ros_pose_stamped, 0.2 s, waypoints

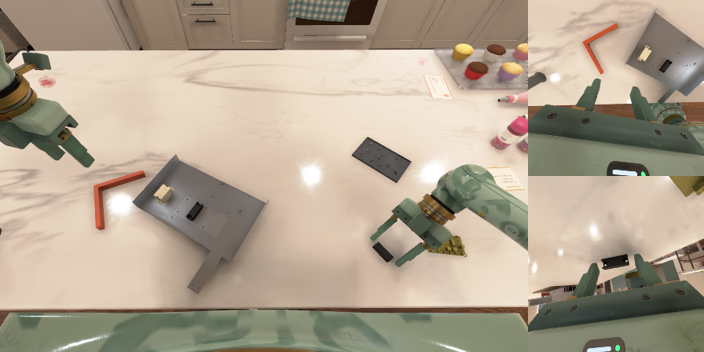R 296 -294 20, -42 57 -70, -80 -60 0, 63. L 401 353 244, 0 0 -100, -25 -97 0, 54. Base. Head 0 58. Camera 135 0 601, 53 0 -85, 0 -100 0
right_pose: {position: {x: 0.2955, y: -0.2938, z: 0.0196}, orientation: {x: -0.825, y: 0.414, z: 0.343, w: 0.174}}
right_gripper: {position: 0.0631}
left_pose: {position: {x: 0.4006, y: 0.3534, z: 0.2440}, orientation: {x: -0.992, y: 0.127, z: 0.000, w: 0.001}}
left_gripper: {position: 0.0536}
base: {forward: 0.0000, left: 0.0000, turn_left: 0.000}
head: {pan: 0.001, tilt: 1.011}

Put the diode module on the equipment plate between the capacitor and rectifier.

right_pose: {position: {x: 0.2957, y: -0.2944, z: 0.0165}, orientation: {x: -0.826, y: 0.414, z: 0.341, w: 0.173}}
left_pose: {position: {x: 0.4007, y: 0.3535, z: 0.2439}, orientation: {x: -0.992, y: 0.127, z: 0.000, w: 0.001}}
base: {forward: -0.0004, left: 0.0003, turn_left: 0.000}
head: {pan: 0.002, tilt: 1.017}
